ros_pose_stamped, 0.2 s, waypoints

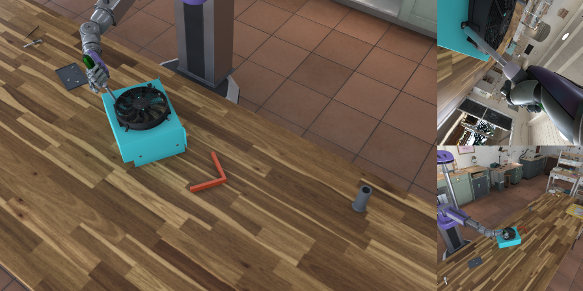R 827 289 261, 95 18 -25, -18 98 5, 0, tips 35 65 102, 18 32 75, 5 29 74, -8 26 69, -18 29 64. Base. Camera 1487 1307 1344, -51 -37 -77, -59 81 0
pose: {position: {x: 0.8274, y: 0.2885, z: 0.2611}, orientation: {x: -0.056, y: 0.790, z: 0.072, w: 0.607}}
gripper: {position: 0.0000}
thumb: {thumb_x: 0.0349, thumb_y: 0.0653, thumb_z: 0.1017}
index: {index_x: 0.0184, index_y: 0.0323, index_z: 0.0746}
middle: {middle_x: 0.0053, middle_y: 0.0287, middle_z: 0.0740}
ring: {ring_x: -0.0079, ring_y: 0.0260, ring_z: 0.0689}
little: {little_x: -0.0184, little_y: 0.0289, little_z: 0.0642}
base: {forward: 0.0000, left: 0.0000, turn_left: 0.000}

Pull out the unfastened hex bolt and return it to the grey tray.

pose: {position: {x: 0.8257, y: 0.2901, z: 0.2636}, orientation: {x: -0.056, y: 0.790, z: 0.072, w: 0.607}}
thumb: {thumb_x: 0.0334, thumb_y: 0.0673, thumb_z: 0.1006}
index: {index_x: 0.0188, index_y: 0.0317, index_z: 0.0729}
middle: {middle_x: 0.0055, middle_y: 0.0295, middle_z: 0.0735}
ring: {ring_x: -0.0085, ring_y: 0.0258, ring_z: 0.0684}
little: {little_x: -0.0163, little_y: 0.0298, little_z: 0.0574}
base: {forward: 0.0000, left: -0.0001, turn_left: 0.000}
